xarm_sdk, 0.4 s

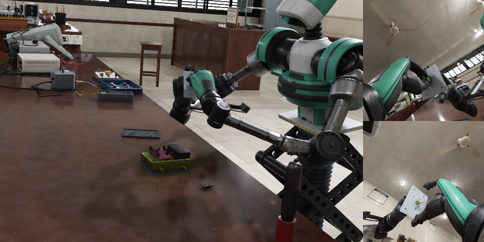R 492 -47 257, 21 95 25, 1 -26 97, 96, tips 15 -11 123, 23 104 125, 6 105 126, -10 40 66, -21 39 60. L 500 2 271, 0 -96 -26, 0 26 -96, 7, tips 15 -34 124, 23 -55 126, 6 -56 125, -10 -43 56, -22 -42 51. Base. Camera 1100 1374 540, -36 -89 -26, -93 36 8
right.set_servo_cartesian([491.9, -46.9, 256.9, 75.5, -3.5, 168.4])
right.set_gripper_position(850)
right.move_thumb(15.4, -11.2, 123.3)
right.move_index(23.4, 103.6, 125.0)
right.move_middle(5.9, 105.0, 125.6)
right.move_ring(-9.8, 40.3, 66.1)
right.move_little(-21.4, 39.1, 59.6)
left.set_servo_cartesian([500.0, 2.3, 270.6, -105.3, 0.0, -180.0])
left.set_gripper_position(59)
left.move_thumb(14.6, -34.2, 124.1)
left.move_index(23.1, -55.4, 125.7)
left.move_middle(5.8, -56.4, 125.4)
left.move_ring(-9.9, -43.2, 55.7)
left.move_little(-21.9, -41.9, 50.8)
base.move(0.0, 0.0, 0.0)

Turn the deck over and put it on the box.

right.set_servo_cartesian([492.7, -41.8, 257.7, 74.1, -2.1, 168.5])
right.move_thumb(15.3, -11.3, 123.6)
right.move_index(23.6, 105.5, 124.8)
right.move_middle(5.9, 104.9, 125.6)
right.move_ring(-9.8, 40.4, 66.2)
right.move_little(-21.4, 39.1, 59.1)
left.set_servo_cartesian([500.0, 2.3, 270.7, -105.3, 0.0, -180.0])
left.set_gripper_position(0)
left.move_thumb(17.0, -51.0, 118.5)
left.move_index(21.3, -45.3, 121.8)
left.move_middle(5.4, -49.2, 122.1)
left.move_ring(-10.1, -43.5, 55.6)
left.move_little(-21.5, -41.9, 50.7)
base.move(0.0, -0.1, 0.0)
